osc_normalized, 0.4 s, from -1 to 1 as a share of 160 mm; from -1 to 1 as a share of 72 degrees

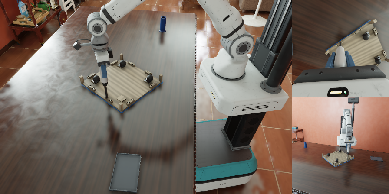R 656 8 172, 2 0 -100, 15 -99 0, 30. Base. Camera 612 829 776, -13 -72 -68, -99 17 0

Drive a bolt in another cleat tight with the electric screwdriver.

[0.003, 0.000, -0.005, 0.000, 0.000, 0.000, 1.00, 0.000, 0.000, 0.000]
